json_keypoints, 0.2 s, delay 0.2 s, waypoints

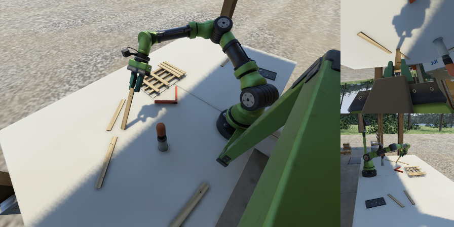R 447 234 904, -17 65 -74, -97 -26 -1, 22. Camera 29 445 1297, 40 -44 -80, -74 -67 0
{"arm": {"points": [466.6, 156.2, 993.0, 466.7, 239.5, 904.1, 426.3, 228.7, 903.8]}}

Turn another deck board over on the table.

{"arm": {"points": [467.4, 149.8, 969.7, 465.5, 199.4, 860.0, 446.2, 194.2, 859.8]}}
